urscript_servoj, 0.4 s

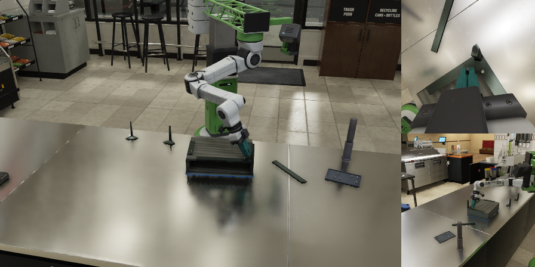R joints 79 79 -92 103 95 -71 -21, 826 -219 104, 21 38 -90, 69 -71 -14, 6. Torso joints 361. Base. Camera 2193 -878 965, -85 27 -45, 31 95 -1
servoj([1.3724, 1.3708, -1.6028, 1.7940, 1.6496, -1.2326, -0.3662])
rq_move(239)
set_torso([0.361])
set_base([0.000, 0.000, 0.0000])

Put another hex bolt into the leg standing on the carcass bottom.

servoj([1.3708, 1.3786, -1.5966, 1.8008, 1.6520, -1.2385, -0.3566])
rq_move(254)
